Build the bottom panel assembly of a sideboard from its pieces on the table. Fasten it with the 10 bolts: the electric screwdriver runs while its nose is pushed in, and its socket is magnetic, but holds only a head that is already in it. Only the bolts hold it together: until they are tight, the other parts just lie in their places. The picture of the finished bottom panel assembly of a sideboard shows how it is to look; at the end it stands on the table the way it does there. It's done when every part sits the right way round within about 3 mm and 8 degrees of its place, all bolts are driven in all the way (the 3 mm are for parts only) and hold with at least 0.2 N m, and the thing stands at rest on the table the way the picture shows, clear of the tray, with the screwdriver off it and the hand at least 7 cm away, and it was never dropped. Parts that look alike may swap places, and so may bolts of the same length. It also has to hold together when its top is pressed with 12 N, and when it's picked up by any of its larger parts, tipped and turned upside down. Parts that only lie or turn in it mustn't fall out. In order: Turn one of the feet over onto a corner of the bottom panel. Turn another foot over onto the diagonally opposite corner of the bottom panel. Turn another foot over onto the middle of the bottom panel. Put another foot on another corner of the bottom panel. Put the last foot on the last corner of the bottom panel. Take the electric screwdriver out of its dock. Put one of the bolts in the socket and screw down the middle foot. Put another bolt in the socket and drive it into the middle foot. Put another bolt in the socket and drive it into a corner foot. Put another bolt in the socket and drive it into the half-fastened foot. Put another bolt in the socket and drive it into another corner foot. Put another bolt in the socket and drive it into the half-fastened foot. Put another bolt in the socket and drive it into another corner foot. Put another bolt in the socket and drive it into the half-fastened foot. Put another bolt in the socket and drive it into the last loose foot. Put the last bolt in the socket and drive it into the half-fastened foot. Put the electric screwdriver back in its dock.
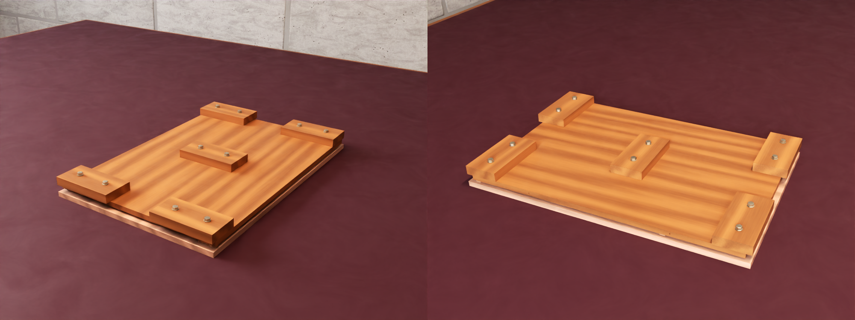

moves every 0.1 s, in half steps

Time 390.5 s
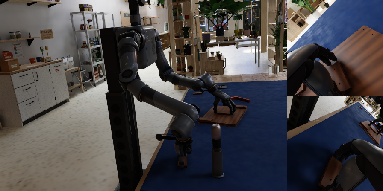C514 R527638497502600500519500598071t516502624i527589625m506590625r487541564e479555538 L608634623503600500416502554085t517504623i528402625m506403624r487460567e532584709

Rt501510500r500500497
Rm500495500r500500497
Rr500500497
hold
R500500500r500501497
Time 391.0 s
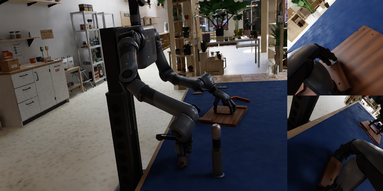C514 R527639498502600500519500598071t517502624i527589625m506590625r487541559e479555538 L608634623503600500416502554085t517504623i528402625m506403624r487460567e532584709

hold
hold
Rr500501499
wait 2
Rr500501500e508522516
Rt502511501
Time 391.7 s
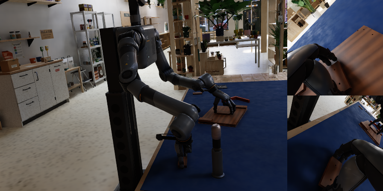C514 R527638497502600500519500598071t517502624i527589625m506590625r486543557e479557539 L608634623503600500416502554085t517504623i528402625m506403624r487460567e532584709

R501502502
hold
hold
Rt500511500
hold
hold
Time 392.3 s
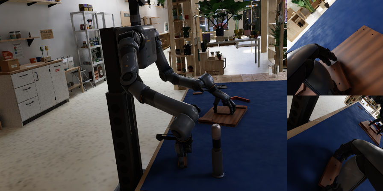C514 R527638497502600500519500598071t517502624i527589625m506590625r486543557e480558540 L608634623503600500416502554085t517504623i528402625m506403624r487460567e532584709

hold
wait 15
R500496500 L500494500
R501488502 L499486498
R501476504499500503500 L497472497499500498500
R503464507 L492460497500502496500
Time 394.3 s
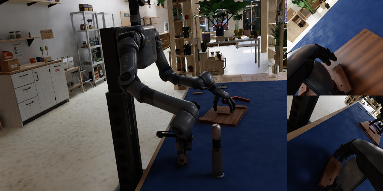C514 R527635498500600499519501598071t517502623i527589625m506590625r486543557e478558540 L607630623503600500416503554085t517504623i528402625m506403624r487460567e532584710

R512458519501502504500 L480456497500502489500
R523460532505506507500m500496499 L466458496500504483500
R538466548507508512500 L452470493501506476500
R550472562510510515500 L442482488502506471500
R559478576511512517500 L434490484501506468500
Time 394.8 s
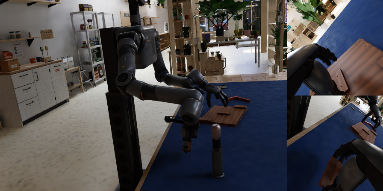C514 R536626510491599505526498597071t517502623i527589625m506590624r486543557e474559541 L596621620524597500421519558085t517504623i528402625m506402624r487460567e524586713

R565480580509512518500 L430492486499508464500
R566480582509512518500 L430490484501508463500e455502523
R565476580512514519500 L432490483502508465500
R562476579512514519500e531498497 L442494484499508470500
R562476579509512518500 L455496487500506477500
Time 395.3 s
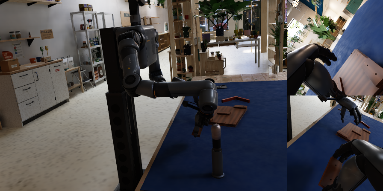C514 R552620533474595515537496593071t517502623i527589624m506590624r486543557e482562543 L580618616552585498434541563085t517504623i528402625m506402624r487460567e513586718

R562476579509512518500 L469498492501504485500
R569476585512514519500 L483498496501502491500
R569480585512514519500 L493500498
R566482584511512517500
R562482583509512518500
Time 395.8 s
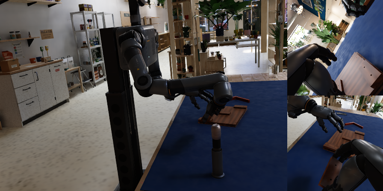C514 R569614556460588527549495587071t517502623i527589624m506590624r486543557e495565547 L577618615557582498437545564085t517504623i528402625m506402624r487460567e511586719

R562480583510514520500
R562482579509514518500
R561486575511514517500
R555486567510512515500
R548486559508510514500t501510501
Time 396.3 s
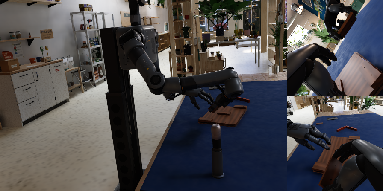C514 R584609576449577539559497581071t517502623i527589624m506590624r486543557e509566555 L577618615557582498437545564085t517504623i528402625m506402624r487460567e511586719

R534488545504508511500
R518494530502504506500
R507496512503502501500
hold
R500500500
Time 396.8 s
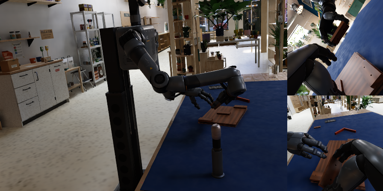C514 R588608582447574543561498579071t517502624i527589625m506590624r486543557e514565558 L577618615557582498437545564085t517504623i528402625m506402624r487460567e511586719

hold
hold
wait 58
Lt500498500i500501500m500501500
R502500499498502501500 L501500508498498501500t500492500i499507500m500507500
R502502499496506500500 L502500516498494501500t500487500i499512500m500512500
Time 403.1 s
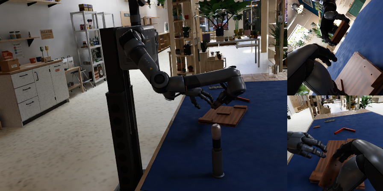C514 R588608582448574543562499578071t517502624i527589624m506590624r486543557e514565558 L577618616556583498437545563076t517499623i528407625m506406624r487460567e511586719

R504506499493512498500e479504491 L505500535496488501500t500487500i499512500m500512500
R504510499489520498500 L508502555493480505500t500488500i499512500m500512500
R506510500484526498500 L513502572491472505500t500498500i500501500m500501500
R508510499482530498500 L515504584491466505500t500494500i500502500m500503500r500500498
R511510500482532498500 L515504590490464508500t501490499i500504499m500504499r500500497
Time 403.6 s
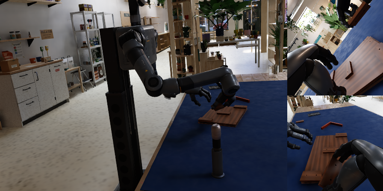C514 R590611581459580543578507562071t517502624i527589624m506590624r486543557e506568556 L580619634552585505422545543053t517486624i527417625m506417624r487460566e504584726

R511512500481532496500 L516502592490464508500t501489499m500506499r500500497
R509512501481532496500 L515502590490464506500t501491499i500506500m500506499r500500497e469486527
R509512501481532496500 L515504589491464505500t499505501i500501501m500501501r500500499
R510510503481532496500 L515506589492464507500t499507501r500500503
R507508502482532498500 L513508589490464508500i500499500r500500504
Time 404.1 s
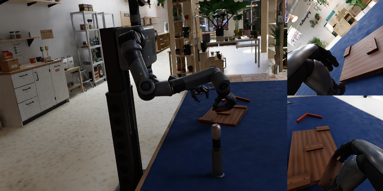C514 R593614582473588538593513534071t517502624i527589624m506590624r486543557e496572557 L584620659543590512410542511045t517483624i526422625m506422625r487460565e494581732

R507508502480532499500 L511506590490464506500
R510510503480532497500 L513504589491464505500
R511510502481532496500 L513504591492464507500e477488513
R511510500481532496500 L512506594490466508500
R511512500480532497500 L512508594490466508500
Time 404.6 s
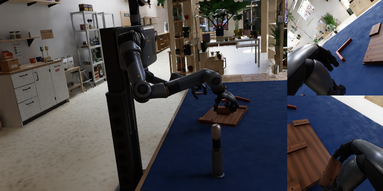C514 R596617581486595528599514502071t517502624i527589624m506590624r486543557e490576560 L586621684532593515409535477046t517484624i526422625m506422625r487460567e487577736

R510512505480532497500 L513508591490464508500
R510514503482532498500 L515506590492464507500
R510514503482532498500 L515504589492464507500e490498497
R510514503480532499500 L514502587490464506500
R512514504480532497500 L513502585490464506500
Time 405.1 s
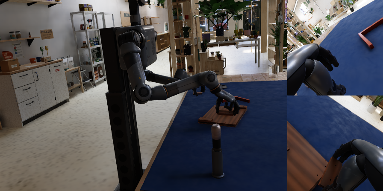C514 R599620582494599514595510471071t517502624i527589624m506590624r486543557e490580568 L590623708521597514420525445046t517484624i526422625m506422625r487460567e482576735

R512516504480530497500 L511504586492464507500
R512516504482530498500 L513504589492464507500e508508493
R511520502485526499500 L514504593490464508500
R511526500487520499500 L517506596490466508500
R504532500491512499500 L515506595490466508500
